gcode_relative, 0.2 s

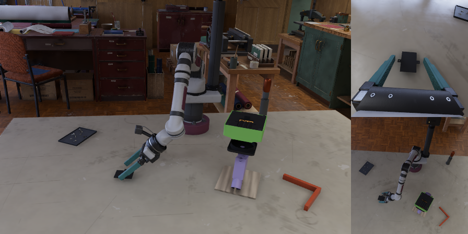R 395 -312 34, -15 -70 -70, -98 21 0, 80. Camera 1390 -289 674, -91 14 -40, 14 99 3

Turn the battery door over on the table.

G91 G1 X0.0 Y0.0 Z-1.0
